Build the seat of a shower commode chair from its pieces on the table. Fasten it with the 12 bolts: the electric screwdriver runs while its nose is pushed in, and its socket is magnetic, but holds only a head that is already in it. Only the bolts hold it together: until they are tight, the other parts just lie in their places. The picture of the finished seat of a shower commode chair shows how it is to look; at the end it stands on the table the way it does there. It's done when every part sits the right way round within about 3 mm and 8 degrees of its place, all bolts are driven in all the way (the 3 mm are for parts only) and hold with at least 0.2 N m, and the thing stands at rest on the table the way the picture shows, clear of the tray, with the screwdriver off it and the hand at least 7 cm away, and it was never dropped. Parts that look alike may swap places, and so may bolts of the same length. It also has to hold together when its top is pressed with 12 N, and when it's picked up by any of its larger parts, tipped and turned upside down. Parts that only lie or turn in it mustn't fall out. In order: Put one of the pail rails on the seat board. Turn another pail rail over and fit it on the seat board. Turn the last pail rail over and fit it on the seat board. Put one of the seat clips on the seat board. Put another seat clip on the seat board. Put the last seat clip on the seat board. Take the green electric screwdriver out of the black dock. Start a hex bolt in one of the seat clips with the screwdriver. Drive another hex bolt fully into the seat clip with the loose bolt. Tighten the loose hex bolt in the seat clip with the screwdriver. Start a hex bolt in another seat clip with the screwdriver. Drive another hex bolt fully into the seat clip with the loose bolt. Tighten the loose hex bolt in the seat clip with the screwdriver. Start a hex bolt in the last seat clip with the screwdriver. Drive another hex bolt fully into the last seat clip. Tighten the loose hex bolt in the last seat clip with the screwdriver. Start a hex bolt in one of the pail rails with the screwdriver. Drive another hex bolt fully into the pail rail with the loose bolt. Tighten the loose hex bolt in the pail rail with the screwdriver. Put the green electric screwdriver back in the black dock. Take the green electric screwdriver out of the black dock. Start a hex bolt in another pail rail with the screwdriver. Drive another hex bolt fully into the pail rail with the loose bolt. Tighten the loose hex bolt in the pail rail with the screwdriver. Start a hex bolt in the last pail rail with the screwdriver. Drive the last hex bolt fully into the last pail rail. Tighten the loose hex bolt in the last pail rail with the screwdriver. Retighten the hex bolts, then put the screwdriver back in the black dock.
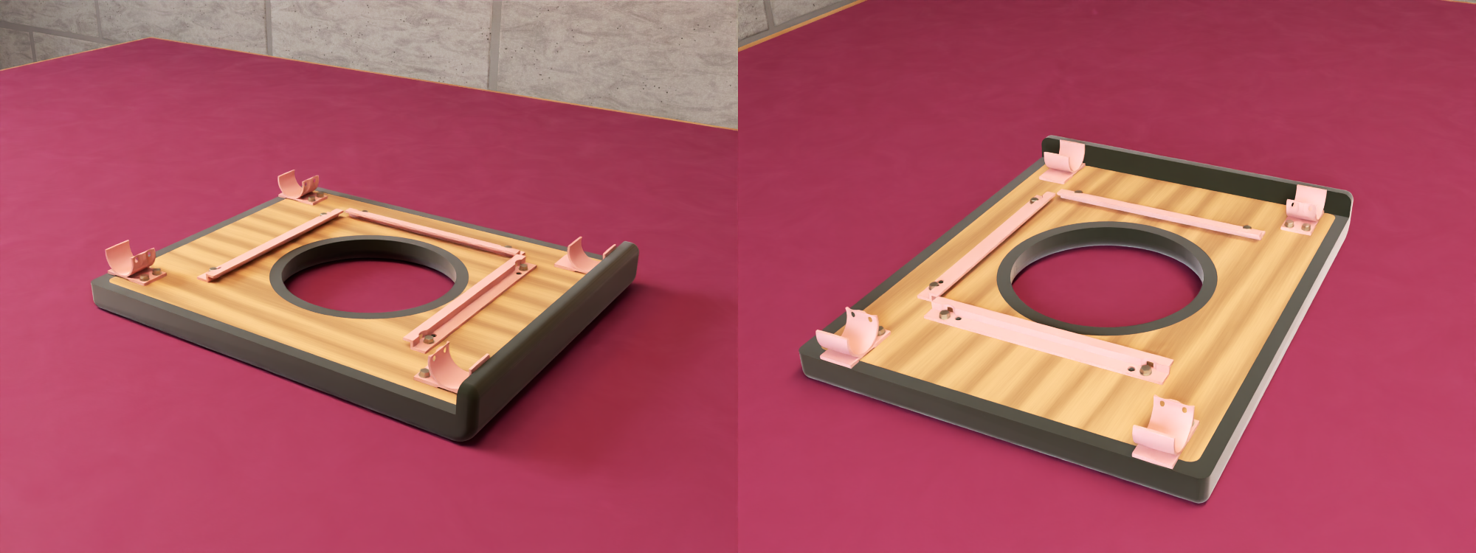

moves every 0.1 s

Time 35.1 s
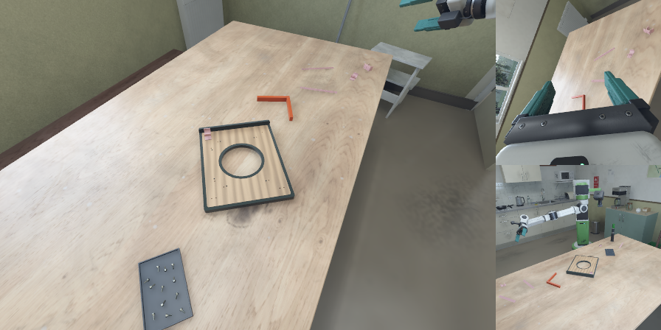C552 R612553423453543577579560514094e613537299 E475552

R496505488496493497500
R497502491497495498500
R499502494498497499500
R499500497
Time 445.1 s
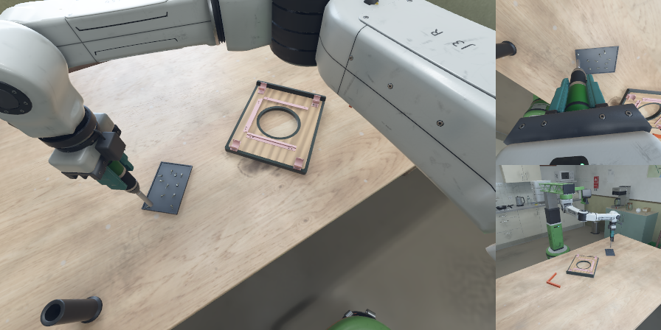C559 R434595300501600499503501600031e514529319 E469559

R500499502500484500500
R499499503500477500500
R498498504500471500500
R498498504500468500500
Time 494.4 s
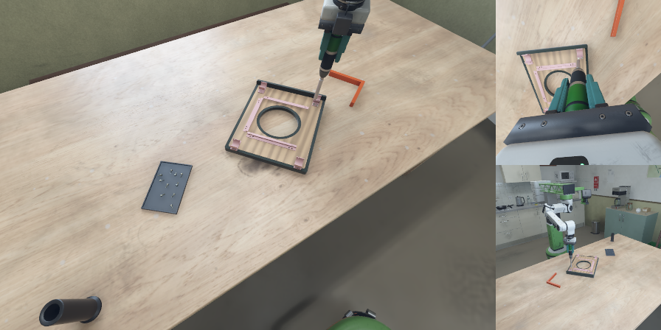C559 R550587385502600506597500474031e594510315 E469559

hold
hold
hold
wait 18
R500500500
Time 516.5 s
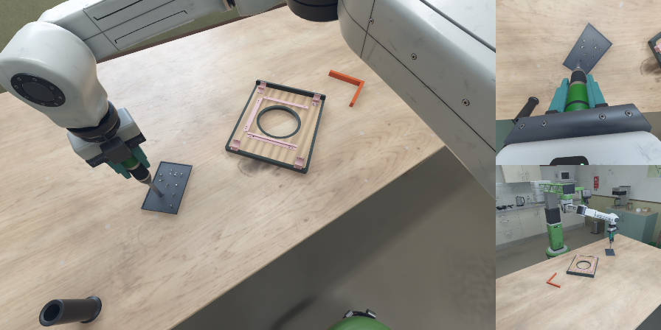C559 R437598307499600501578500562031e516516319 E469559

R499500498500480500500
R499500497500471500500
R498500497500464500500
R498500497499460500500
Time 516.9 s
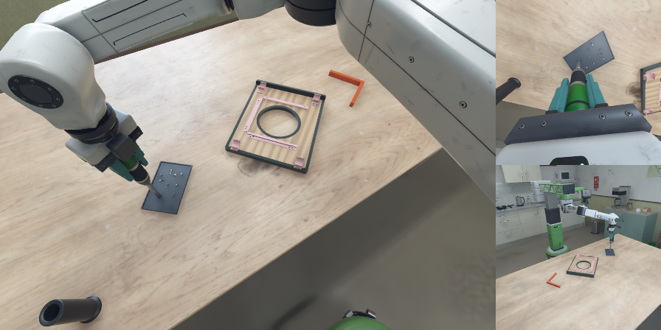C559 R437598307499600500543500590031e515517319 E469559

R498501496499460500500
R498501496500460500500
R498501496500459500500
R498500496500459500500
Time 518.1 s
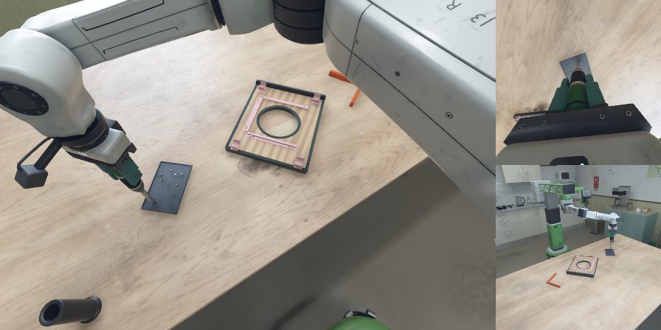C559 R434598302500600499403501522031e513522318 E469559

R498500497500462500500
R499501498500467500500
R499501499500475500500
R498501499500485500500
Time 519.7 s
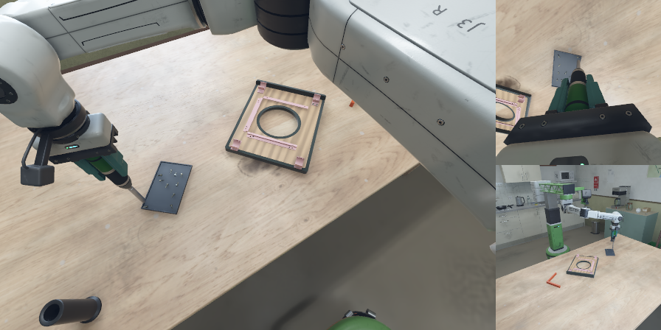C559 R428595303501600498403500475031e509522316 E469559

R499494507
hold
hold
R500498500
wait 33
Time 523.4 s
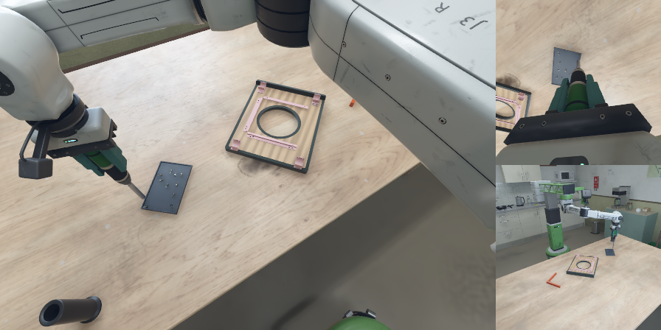C559 R428594305501600498403500475031e509521316 E469559

R504499499500503503500
R510500500499507507500
R519502502496514513500
R527504502494519518500
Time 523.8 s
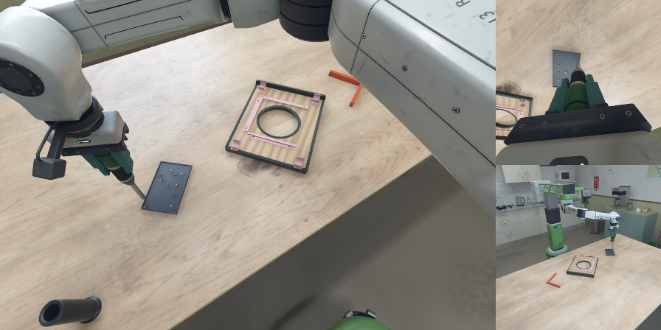C559 R432595305490599497401490486031e519522321 E469559

R533507501491523521500
R536511500488525523500
R535515500485525524500
R533518500483523524500
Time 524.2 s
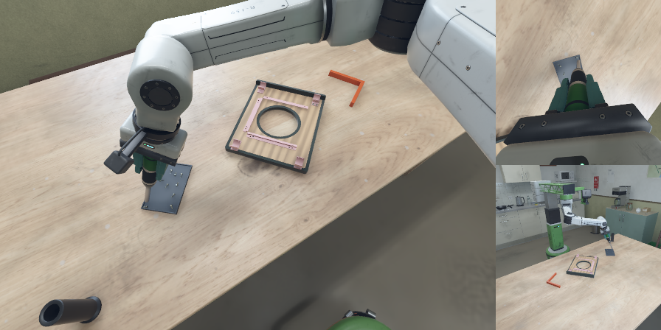C559 R446600305456589492412459525031e552533326 E469559

R531520499481522523500
R529523498479520522500
R526523498479518521500
R521522499480515519500
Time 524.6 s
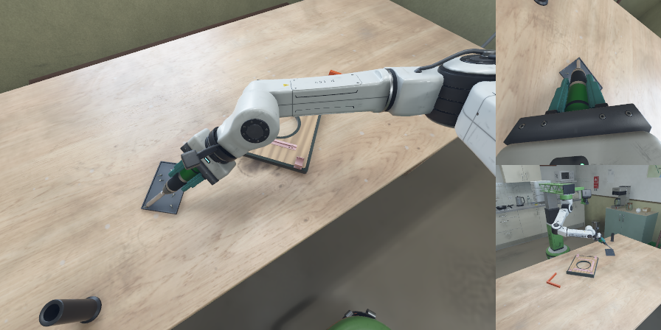C559 R459609305426566486441447562031e584560313 E469559

R514517500485510514500
R508513500490506509500
R504509499495503504500
R501506499
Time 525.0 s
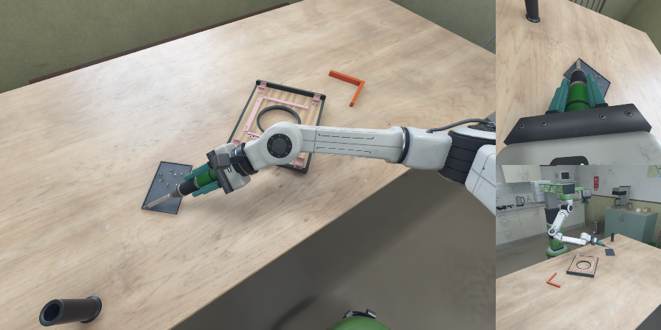C559 R463615305416552485457451576031e593576299 E469559

R500504499
R499501499
R498500499500500500500
R496500499
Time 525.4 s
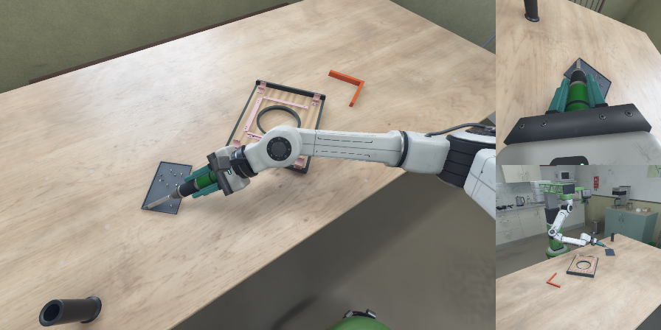C559 R462616305415551486457451576031e593577298 E469559

R495500499
R495499498
R496499498497500499500
R497499498493502499500
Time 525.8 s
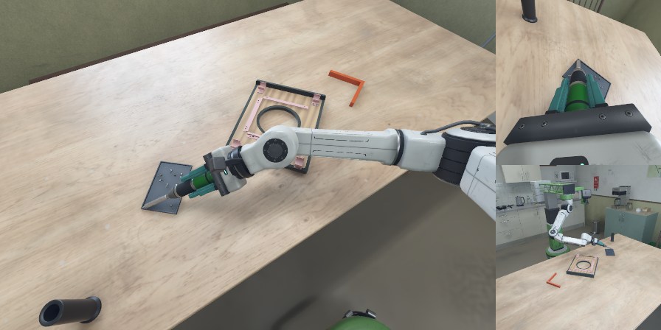C559 R460616305415551486458452577031e591577300 E469559

R498500498486507498500
R499500497480512496500
R499500497474515495500
R499501498469517495500
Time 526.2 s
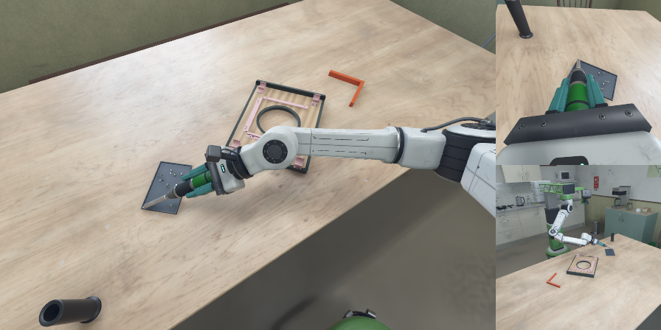C560 R465620306415551487471476593031e596580302 E469559

R499501499467518495500
R498501498467519494500e497496503
R498500498467519494500
R499500498468518494500
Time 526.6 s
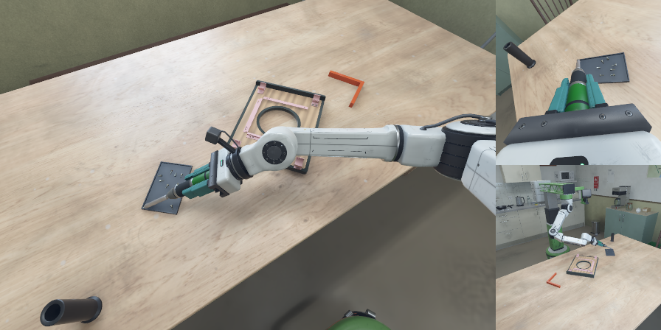C559 R460617305415551487499522597031e591574302 E469559

R499501498468518495500
R499501498467519494500
R499501498467519494500
R498501498467519494500
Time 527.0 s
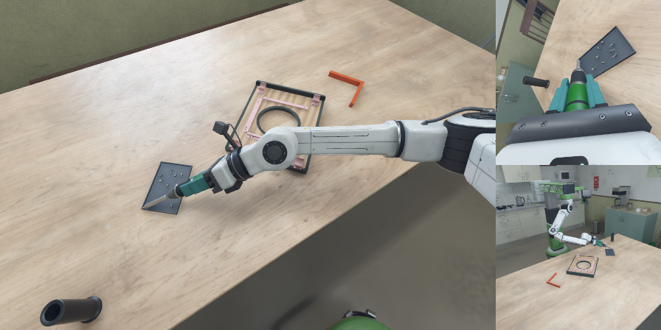C559 R460617305415551487527563573031e591572303 E469559

R499501498468519494500
R499500499468518494500
R498500499467518494500
R498500499468519494500
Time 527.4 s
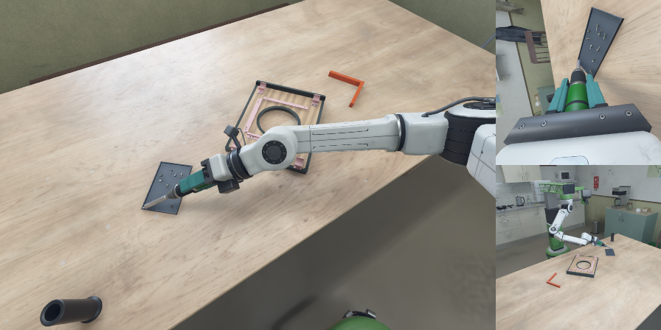C559 R460617305415551488547584528031e590568306 E469559

R498499499471517495500
R499499499475514496500
R499499499482510497500
R499498498490506498500e497496504
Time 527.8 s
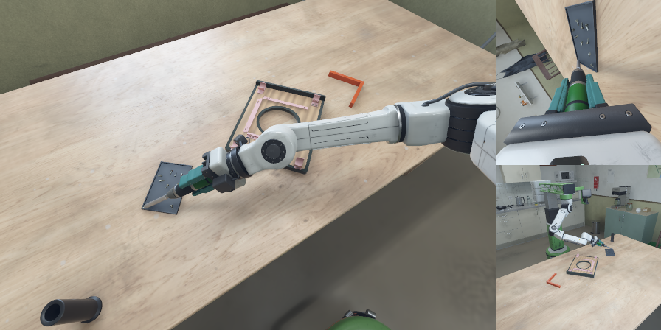C559 R460617305415552488553584487031e589564309 E469559

R500496499496502498500
R501492499499500497500
R498486497500499492500e484462522
R492481496501499488500e471448529
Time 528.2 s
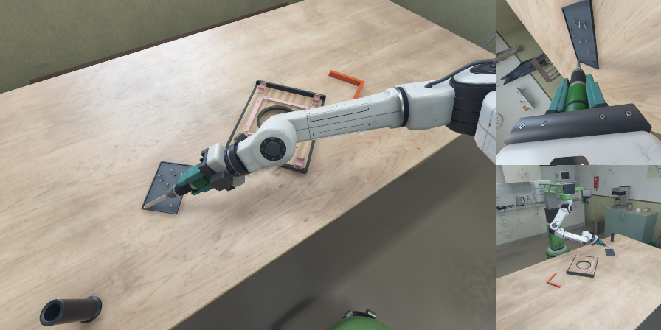C559 R460613304419557488559579483031e586554315 E469559

R484477495503499482500e454442531
R476473493504500475500
R468470492505501469500
R463471490506500466500
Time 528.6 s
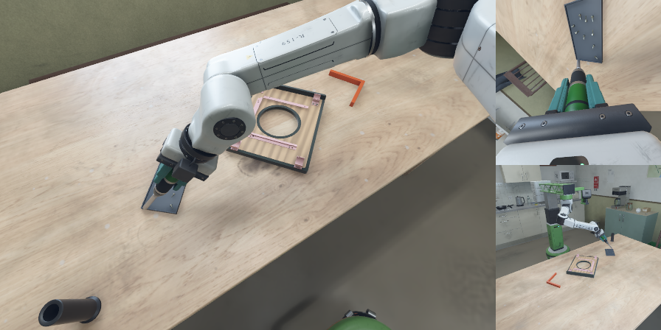C559 R451603302444583491583555487031e559528326 E469559

R459474489506500465500
R457480488506500467500
R459486488505500471500
R471492490503500480500
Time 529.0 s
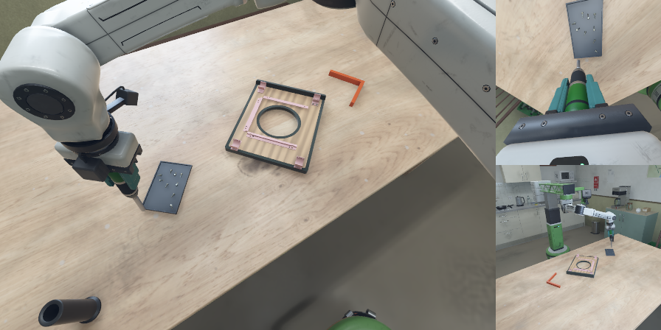C559 R434594297490599499599510490031e516513319 E469559

R483496494502500488500
R493499498
hold
R501499500
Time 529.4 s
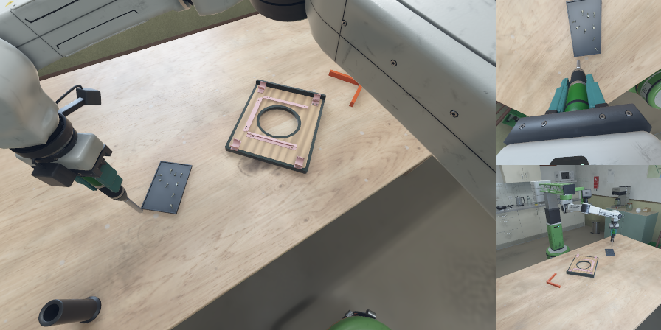C559 R429593295500600501600500491031e506513314 E469559

hold
hold
hold
hold
hold
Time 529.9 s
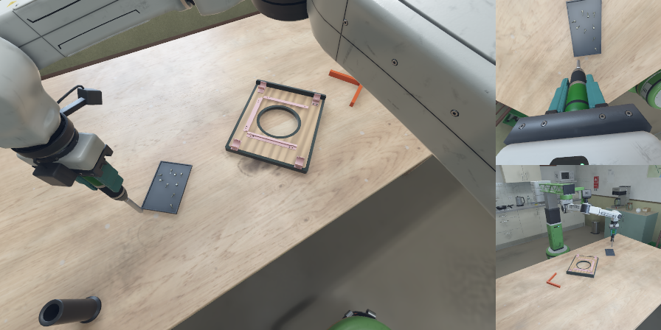C559 R429594295500600500600500491031e506513314 E469559

hold
hold
hold
hold
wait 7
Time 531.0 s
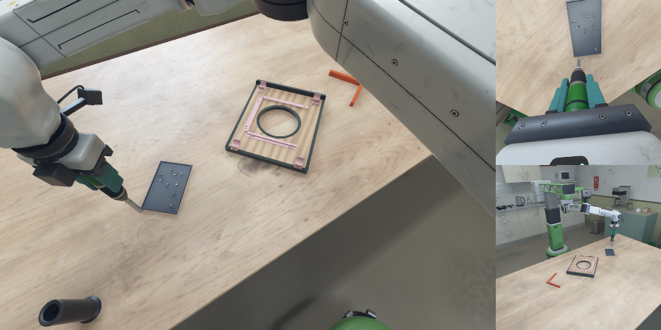C559 R429594295500600500600500491031e506513314 E469559

hold
hold
hold
hold
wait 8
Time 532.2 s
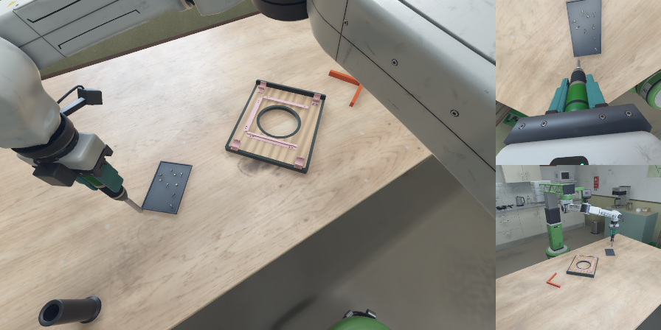C559 R429594295500600500600500491031e506513314 E469559

hold
hold
hold
hold
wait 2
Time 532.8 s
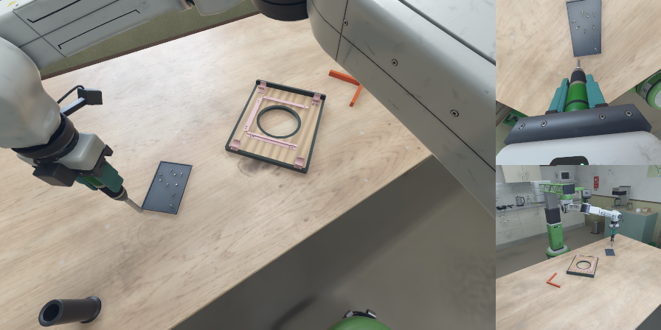C559 R429594295500600500600500491031e506513314 E469559

hold
R500496500
R500492500
R500485500
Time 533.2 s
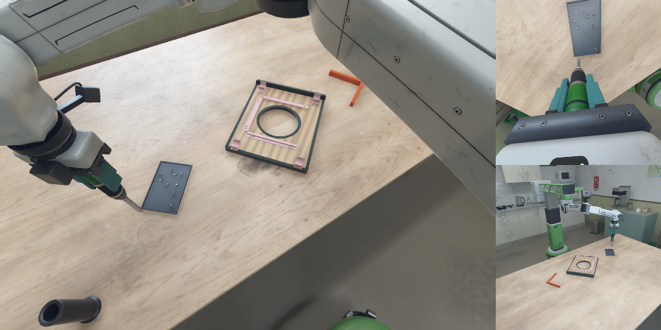C559 R429592295500600500600500491031e506512314 E469559

R501477500
R507474502500497500500
R516478505500492500500
R528485510500485500500
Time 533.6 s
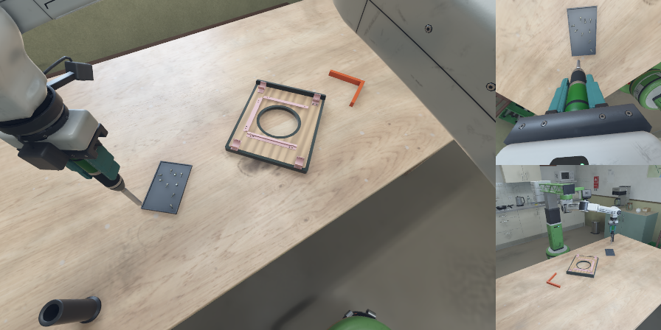C559 R434583297500600500600500499031e510507315 E469559

R540493514500479500500
R549498517500475500500
R552498518500472499500
R554498518500471499500
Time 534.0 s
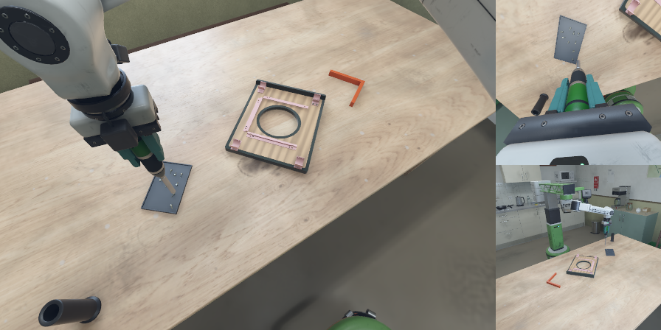C559 R454582304500600501593500536031e529504322 E469559

R554499518500471500500
R554500519500472500500
R554501521500472499500
R554501522500471499500
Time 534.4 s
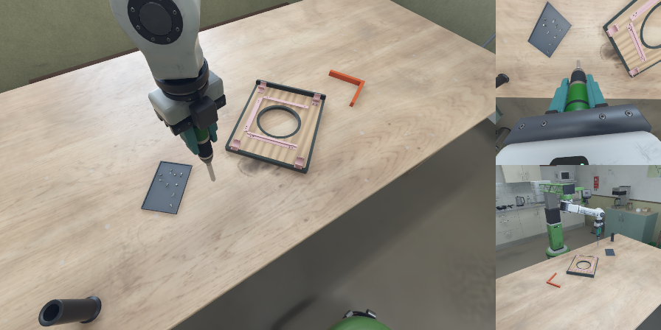C559 R477582313500600500570500571031e554504324 E469559

R554499521500471500500
R554498520500471500500
R554498519500472500500
R553498519500472500500
